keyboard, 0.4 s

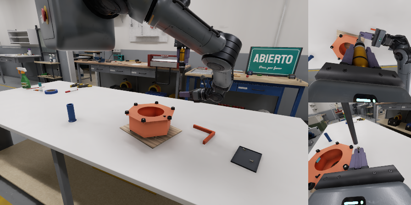R 172 264 901, -75 21 62, 64 0 77, 3. L 161 70 907, 0 100 0, 77 0 -64, 35. Base. Camera 1221, 1 33 94, 100 -2 0

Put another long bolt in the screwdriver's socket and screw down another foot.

R> x2 L> d4 f8 w1 x35
